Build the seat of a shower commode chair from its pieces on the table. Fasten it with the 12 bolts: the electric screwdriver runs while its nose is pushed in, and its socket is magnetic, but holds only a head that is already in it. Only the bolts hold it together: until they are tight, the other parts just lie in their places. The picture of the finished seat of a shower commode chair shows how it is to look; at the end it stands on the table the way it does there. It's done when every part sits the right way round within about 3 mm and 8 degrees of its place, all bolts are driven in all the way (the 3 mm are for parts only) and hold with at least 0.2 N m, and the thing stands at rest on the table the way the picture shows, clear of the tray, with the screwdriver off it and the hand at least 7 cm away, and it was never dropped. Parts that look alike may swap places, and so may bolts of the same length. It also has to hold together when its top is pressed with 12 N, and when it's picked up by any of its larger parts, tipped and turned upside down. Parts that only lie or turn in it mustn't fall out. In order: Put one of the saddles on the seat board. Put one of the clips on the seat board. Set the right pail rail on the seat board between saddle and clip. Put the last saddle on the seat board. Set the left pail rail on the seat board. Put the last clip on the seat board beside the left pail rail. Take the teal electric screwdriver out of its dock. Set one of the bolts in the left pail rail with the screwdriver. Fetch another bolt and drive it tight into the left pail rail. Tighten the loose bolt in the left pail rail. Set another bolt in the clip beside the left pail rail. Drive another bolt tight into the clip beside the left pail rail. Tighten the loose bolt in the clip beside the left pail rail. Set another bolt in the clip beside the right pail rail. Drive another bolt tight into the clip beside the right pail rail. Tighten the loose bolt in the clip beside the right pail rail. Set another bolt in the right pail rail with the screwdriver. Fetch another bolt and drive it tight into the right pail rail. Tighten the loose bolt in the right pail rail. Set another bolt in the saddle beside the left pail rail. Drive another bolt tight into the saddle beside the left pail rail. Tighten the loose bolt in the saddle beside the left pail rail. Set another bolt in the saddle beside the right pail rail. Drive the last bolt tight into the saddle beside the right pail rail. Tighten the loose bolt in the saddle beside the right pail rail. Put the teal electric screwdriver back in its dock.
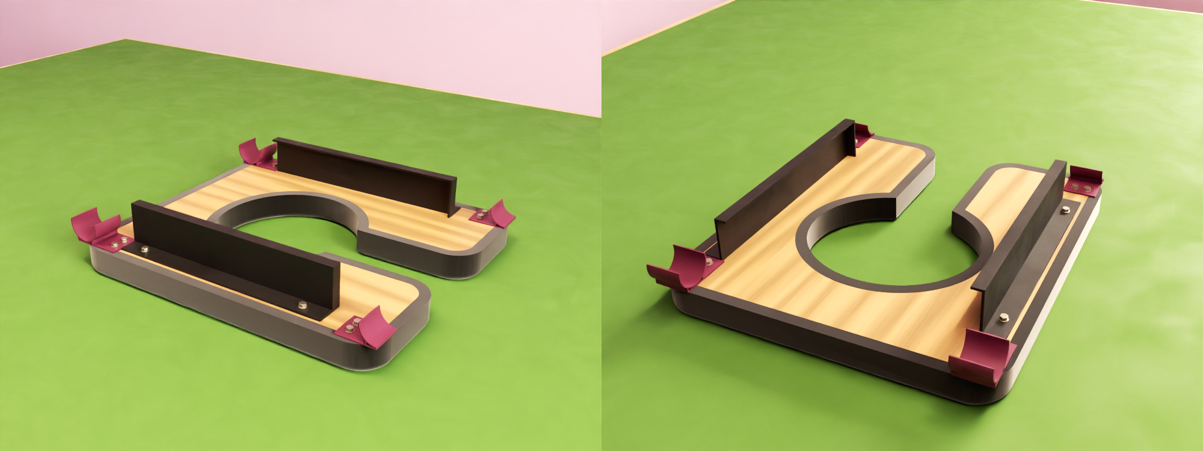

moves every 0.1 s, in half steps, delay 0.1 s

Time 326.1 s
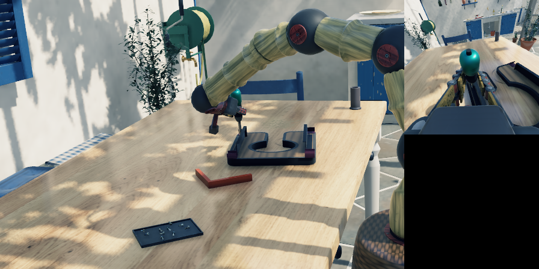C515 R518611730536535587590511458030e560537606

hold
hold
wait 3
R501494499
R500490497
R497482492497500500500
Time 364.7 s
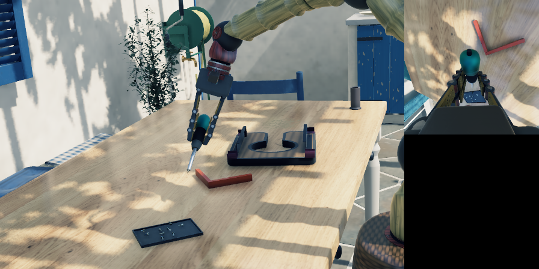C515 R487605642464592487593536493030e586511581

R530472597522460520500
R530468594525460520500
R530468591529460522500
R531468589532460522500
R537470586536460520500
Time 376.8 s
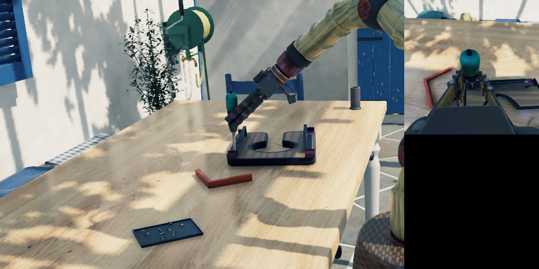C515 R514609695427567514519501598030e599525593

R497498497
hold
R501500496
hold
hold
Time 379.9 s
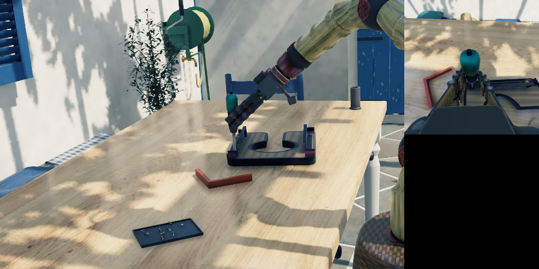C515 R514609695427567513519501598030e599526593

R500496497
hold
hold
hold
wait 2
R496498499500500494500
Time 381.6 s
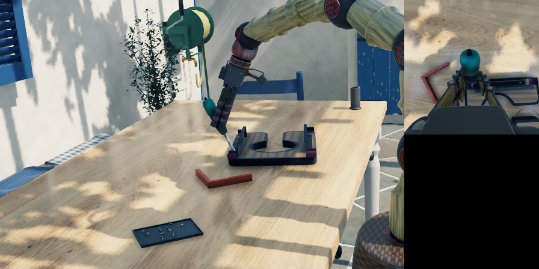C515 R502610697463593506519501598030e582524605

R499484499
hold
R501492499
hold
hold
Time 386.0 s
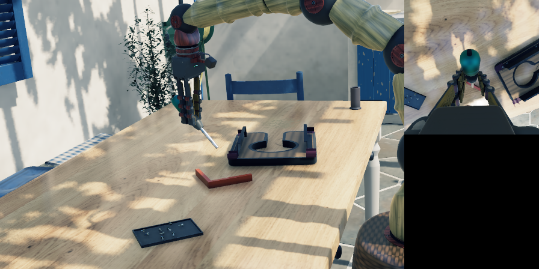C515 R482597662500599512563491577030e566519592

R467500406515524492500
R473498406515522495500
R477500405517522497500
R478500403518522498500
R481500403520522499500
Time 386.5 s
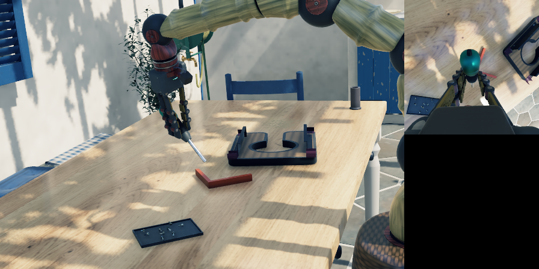C515 R474598637510596526577476559030e563519579

R481498403520520502500
R484496403521520506500
R487498403522520509500
R488500401520518511500
R490500403522518512500
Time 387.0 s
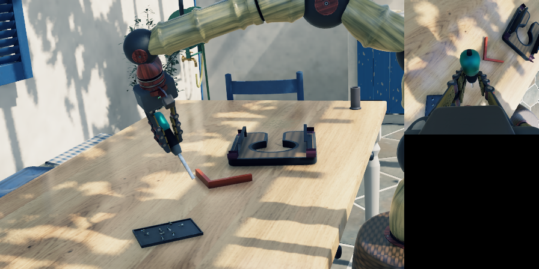C515 R469599611513590543588470537030e562518565

R492500403522518515500e494516454
R495502403523516519500
R498506402523516522500
R504512405524516525500
R508516409522514529500
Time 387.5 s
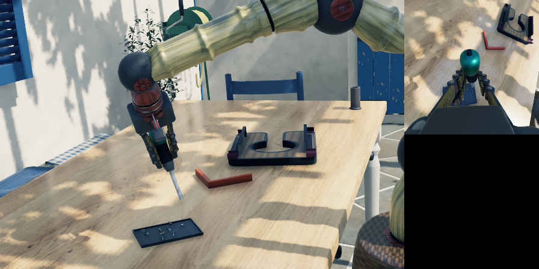C515 R467601585507580560596479517030e564520553

R513524422519512529500
R515528437516510526500
R513530460512508519500
R509526478508504512500
R505516491503502508500
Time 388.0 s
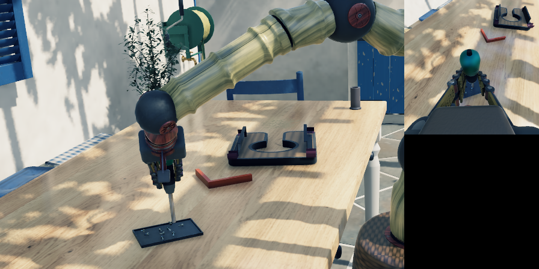C515 R469609568496569572600499506030e567523543

R504508498
R504502501500500500500
R503498503
hold
hold
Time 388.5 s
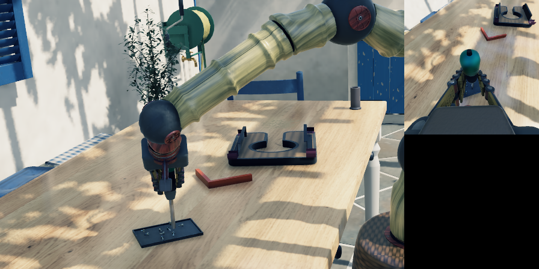C515 R469611567495568573600501506030e567524543

R503494500
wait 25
R503498500501500501500
R503504500
R501508499
R500510500
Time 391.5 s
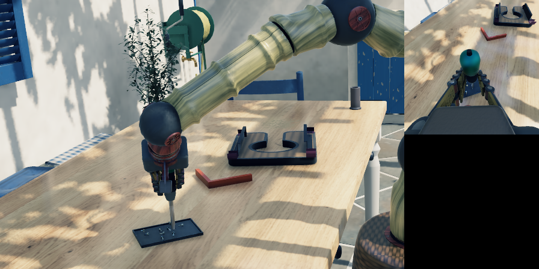C515 R469612567495568573600501506030e567525542

R501508501
R501504501
R504498504500494500500
R507498507500484500500
R512498511500474500500
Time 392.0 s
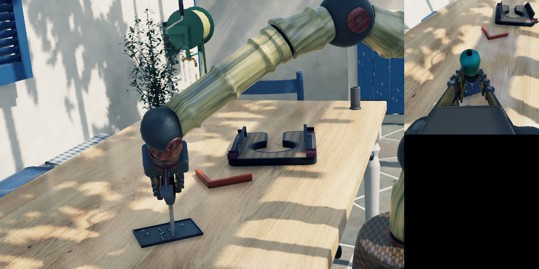C515 R469614567493568573600501509030e566525542

R512498514500468500500
R512498514500466500500
R512498514500466500500
R510498512500472500500
R509496508499480499500
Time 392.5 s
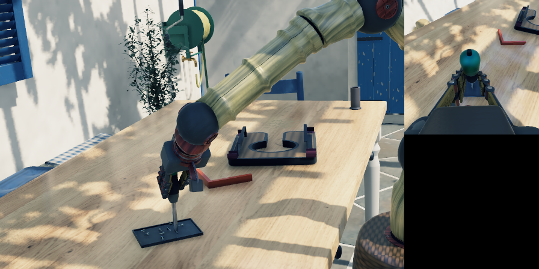C515 R471614570471568568593502538030e580521547

R504490504
R500482506498500496500
R489480515490510488500
R474482528478520474500
R466494542466524466500
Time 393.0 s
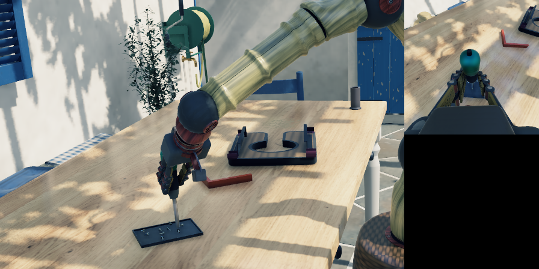C515 R471612573475573563592498539030e583518549

R465504552458522466500
R475512559452518472500
R487514561447514478500
R496522560443510485500
R501526558440506494500
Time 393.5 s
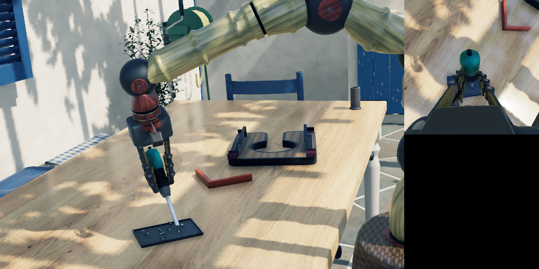C515 R463616587507596527595485528030e561520558

R502528551445502503500
R503524541452500510500e488526563
R505516527466500510500
R505504513
hold
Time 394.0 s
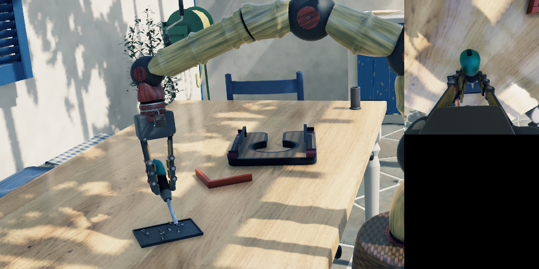C515 R463623597504599485595500530030e556525575

hold
R503496500
R503496503499500501500
hold
hold
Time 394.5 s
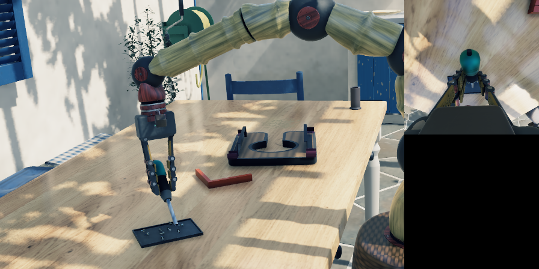C515 R463624597504599485595501530030e556525575

hold
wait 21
R503496500501500499500
R505498494503506491500
R504500490505512483500
R503504491506512481500
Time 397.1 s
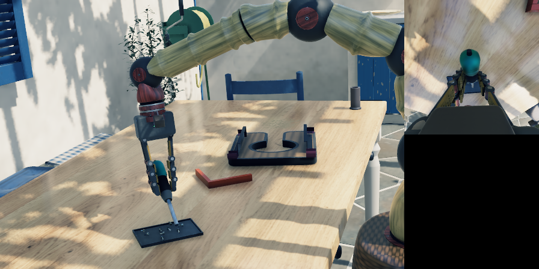C515 R464624596509599487596494526030e553526574

R501504496506512481500
R504502498504510487500
R504500498503506491500
R504496496
R503496494
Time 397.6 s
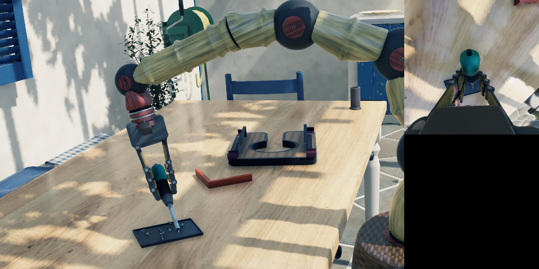C515 R464626595519598490597483519030e548529574

R504496496
R506496497
R506498497
hold
R503498497499498504500
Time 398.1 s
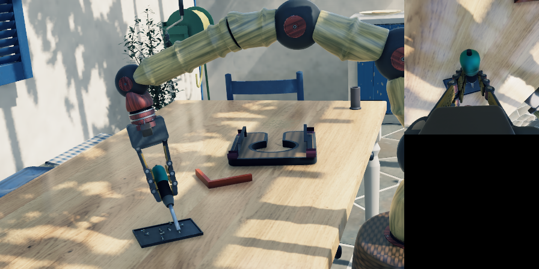C515 R464626594519598490597483519030e548529574

R506498497498494511500
R508498497494488524500
R510498495491482533500
R510498495490478534500
R508498497490476534500
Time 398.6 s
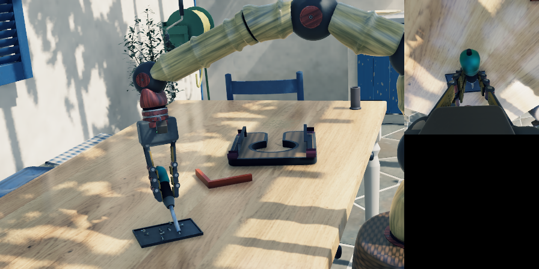C515 R465626593502599485596502529030e557525573

R506500497490476534500
R507498498493478531500
R507498496
R505496494504502498500
R500498494508514480500
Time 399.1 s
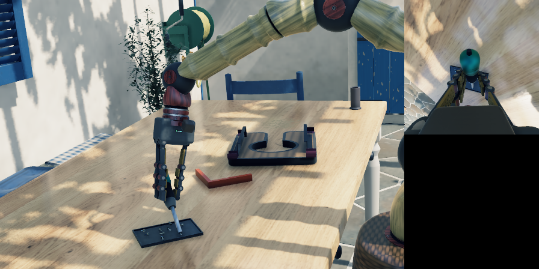C515 R467626591484596477587524542030e569521572

R498498493510520471500
R500498494512524467500
R503496494513524468500
R503496491512518476500
R503496491508512483500
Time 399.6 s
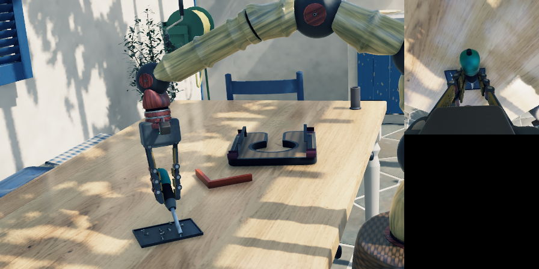C515 R466627590506599485596498527030e559524572

R504496493
R507496496501502499500
R507492496
R505492494500500500500
R503492494
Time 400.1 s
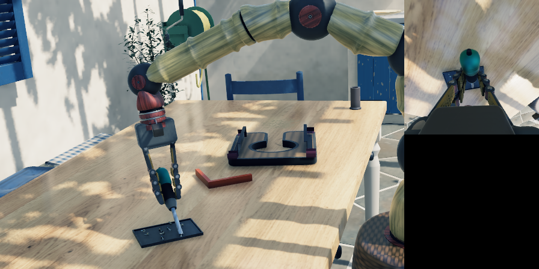C515 R466626589511599489597492523030e556524571

R503492494
R505492494
hold
R503492500
R500490503
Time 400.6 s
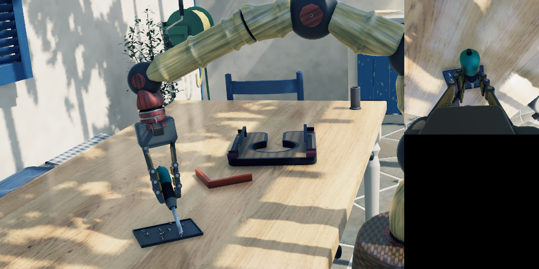C515 R467625588511599489597492523030e556524570

R495484506
R489478509
R483478506
R483484501
R489490498
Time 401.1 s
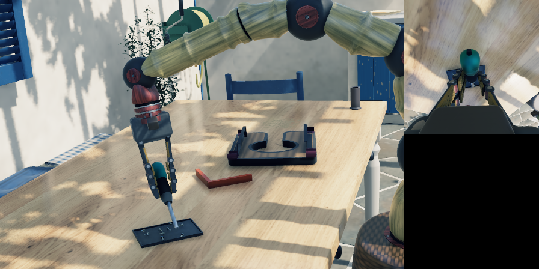C515 R463622589511599488597492523030e553525571

R497492500
hold
hold
hold
hold
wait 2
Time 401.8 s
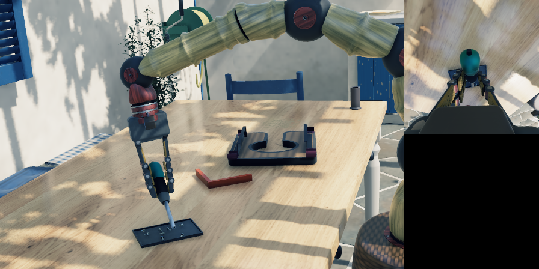C515 R462622589511599488597492523030e553525571

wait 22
R501488499506500500500
R500482494511498500500
R498470487524496501500
R499462480537494504500
R499452475550492508500
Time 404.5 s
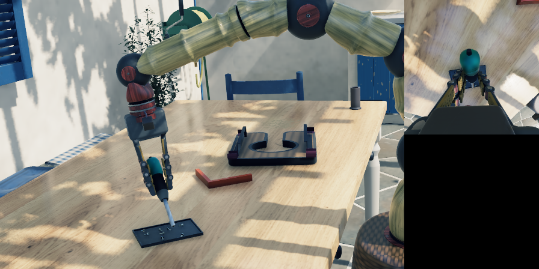C515 R462618587511599500597489523030e554523568

R498452470556488511500
R500456470554482518500
R506464470552476524500e561492450
R515472473549472529500
R520482475544470532500
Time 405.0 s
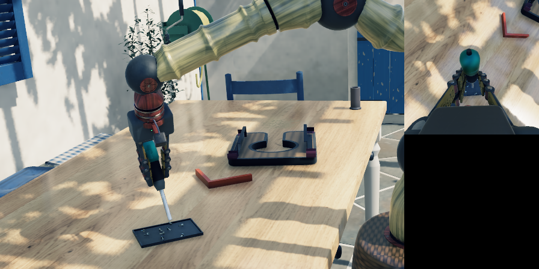C515 R462608579488585551593492535030e571518552

R521496481535468530500
R519504485525470526500
R517510491516478518500
R514512494509486511500
R508512497504492504500
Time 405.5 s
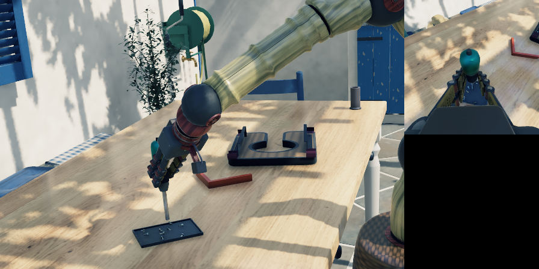C515 R466610575460568561584501554030e587518551

R506506497
R504502498500500500500
hold
hold
R503494503
hold
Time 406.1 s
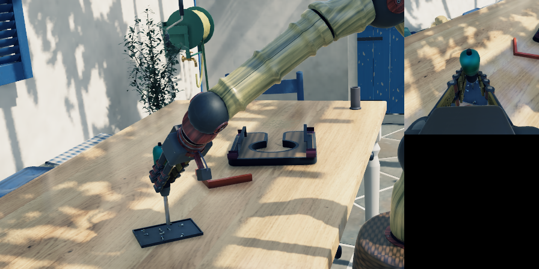C515 R467611574459567561583501555030e588519550

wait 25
R503496500
R501502501
R500508503
R500510503
R501506501
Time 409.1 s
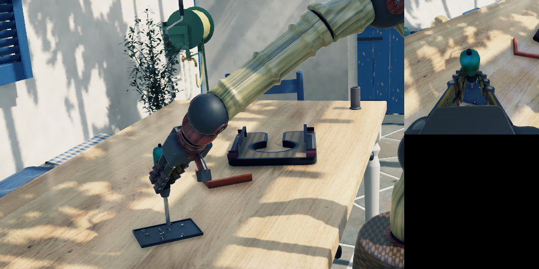C515 R466613575459567561584501555030e587519550

R504502501
R504500498499506501500
R504498493499520501500
R504498487500534500500
R502498486500542500500
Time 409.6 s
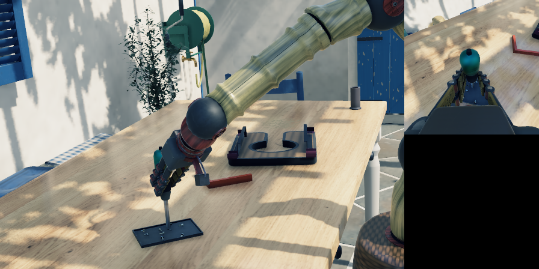C515 R467614574462567563587502550030e584520549

R504498487500546500500
R505498488500546500500
R505498488500542500500
R504496490500530500500
R503492497499516499500
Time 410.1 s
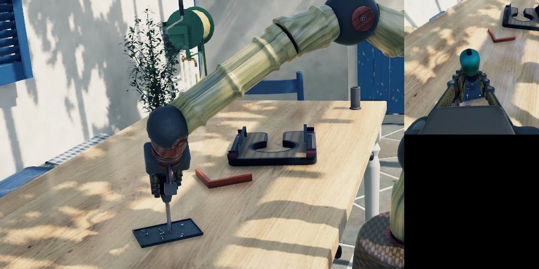C515 R467614571490567573599502512030e567525544

R502486504496506499500
R495482514488502492500
R483484530472504480500
R472494548458504469500
R467506559447500469500
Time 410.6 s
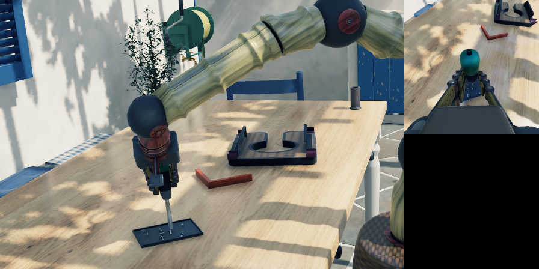C515 R465612573502574567600494504030e561526545

R472514562443494477500
R484516561439490487500
R492520558438488497500
R499524554439488506500
R502526548445486515500
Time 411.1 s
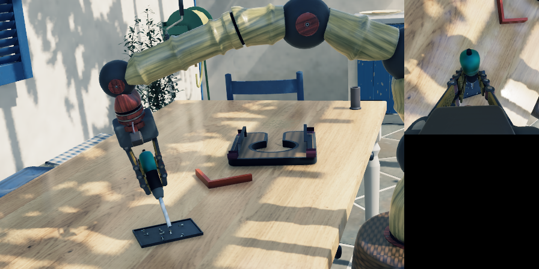C515 R459617588516597520596480517030e550527562

R504522537455486519500
R504514525468490517500
R503506511485496510500
hold
hold
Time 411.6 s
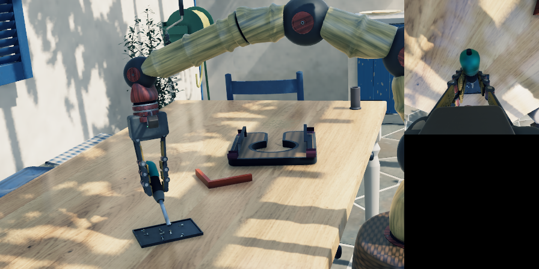C515 R459624596504599486595501530030e553527574

hold
hold
R503494503
hold
hold
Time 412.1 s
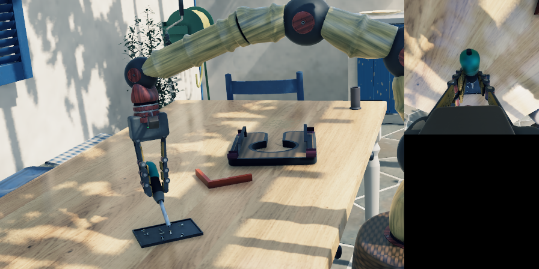C515 R459624596504599486595501530030e553527574

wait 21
R503494500499500501500
R504496498496494507500
R506496500495488517500
R508496500492484526500e537496502
R508494500491482530500
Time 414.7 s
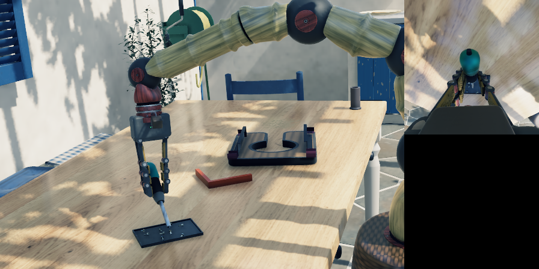C515 R459624596499599484594507534030e556526574

R506496500491480530500
R504498498490480529500
R506500500490480529500
R506500503490480529500
R506500503490480529500
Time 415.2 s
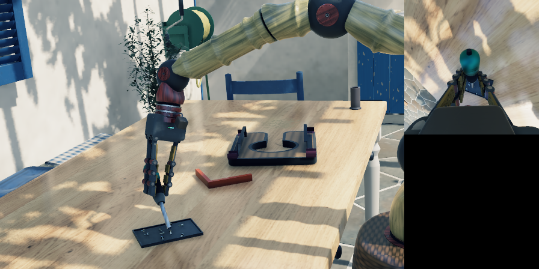C515 R460625595476594474581534548030e568525575

R503500503490480529500
R504500501492482526500
R506500500495486520500
R506496497498492511500
R504494496
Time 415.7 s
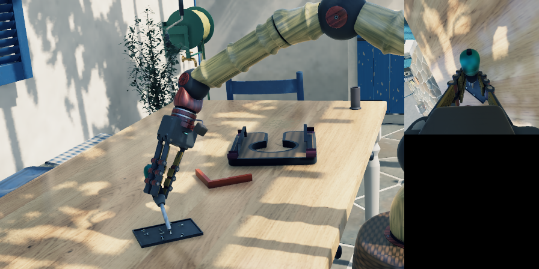C515 R460626595461584462561555557030e573527576

R503494494
R503496494
R504498496
R506500497
R506500497500502497500
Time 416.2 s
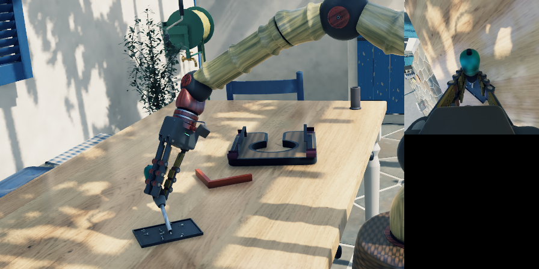C515 R461626594460583461560556557030e574526576

R503498497501504493500
R501496496507510484500
R501496493510518474500
R501496490512522467500
R500496492511524464500
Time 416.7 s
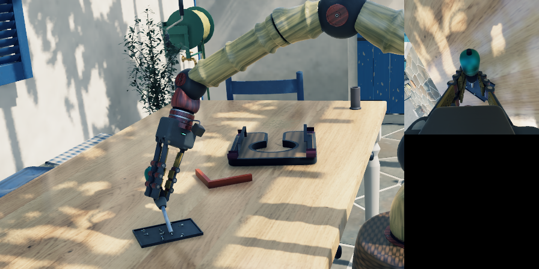C515 R461626593467588467570546554030e572525575

R500496492513524466500
R501494493513522468500
R504496493509514481500
R504496496503502497500
R507496496496490516500
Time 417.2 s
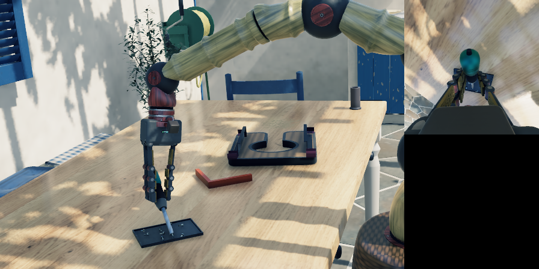C515 R461626590489597480589519542030e563524572

R508498497490480529500
R508498497489476536500
R506498497489476536500
R505496494493480529500e527514503
R505496494495486520500
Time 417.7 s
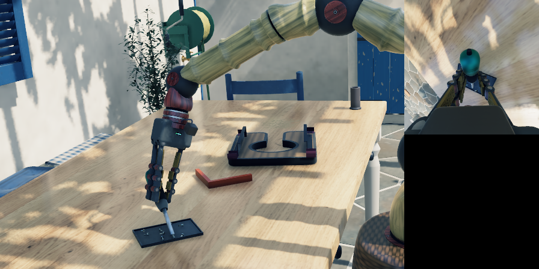C515 R462627589471591469574542552030e571523573

R507496493
R507494493
hold
R503492494
R503492494
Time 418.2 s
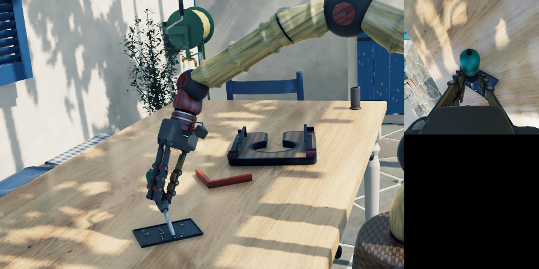C515 R462626588465587465567549556030e575524572

R503490494
R505490494
R504492496
hold
R504492498
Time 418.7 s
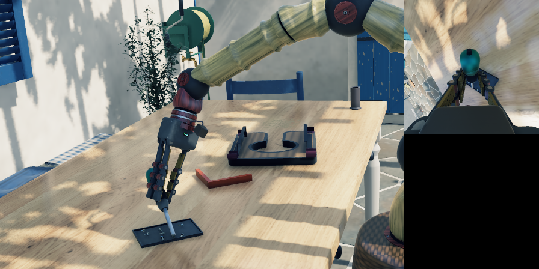C515 R463625587465587466567549556030e576524571

R502488504
R498480511
R491474516
R489474515
R493482510
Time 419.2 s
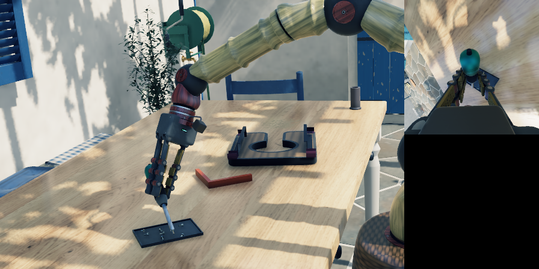C515 R462622588466587465567549556030e575524573

hold
hold
R503494500
hold
hold
